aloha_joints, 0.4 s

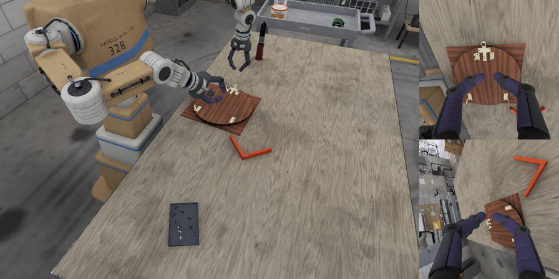R joints 85 35 -81 104 -45 -14 -88, 510 -48 247, 46 64 -62, -30 -54 -79, 10, tips 0 -14 146, 0 13 146. L joints 105 22 -111 65 -83 19 -54, 478 278 168, -4 0 -100, 100 -9 -4, 15, tips 0 16 146, 0 -16 146. Torso joints 487. Base. Camera 760 -808 824, -25 65 -71, 93 37 1
[1.826, 0.380, -1.937, 1.129, -1.441, 0.338, -0.935, 0.12, 0.000, 0.016, 0.146, 0.000, -0.016, 0.146, 1.484, 0.607, -1.408, 1.807, -0.787, -0.243, -1.544, 0.08, 0.000, -0.014, 0.146, 0.000, 0.013, 0.146, 0.487, 0.000, 0.000, 0.000]

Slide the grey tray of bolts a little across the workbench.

[1.830, 0.380, -1.937, 1.132, -1.441, 0.340, -0.933, 0.12, 0.000, 0.016, 0.146, 0.000, -0.015, 0.146, 1.483, 0.613, -1.407, 1.812, -0.784, -0.244, -1.540, 0.11, 0.000, -0.018, 0.146, 0.000, 0.018, 0.146, 0.486, 0.000, 0.000, 0.000]
